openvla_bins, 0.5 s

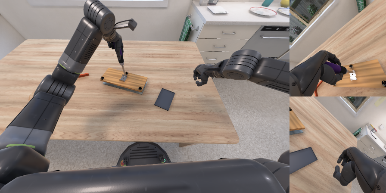R 272 -77 519, 0 54 84, -6 -84 54, 1, tips 17 35 106, 18 59 107, 6 43 74, -10 40 66, -21 39 60. L -135 -225 532, -2 59 81, 4 81 -59, 23, tips 14 -27 124, 23 -64 125, 6 -65 125, -10 -43 57, -22 -42 51. Base. Head -3 53. Camera 559, 0 -53 -85

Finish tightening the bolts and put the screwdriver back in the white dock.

128 128 128 128 128 128 3 128 128 128 128 128 128 128 128 128 128 128 128 128 128 128 131 131 131 129 126 131 22 128 128 128 128 128 128 128 128 128 128 128 128 128 128 128 128 128 128 128 128
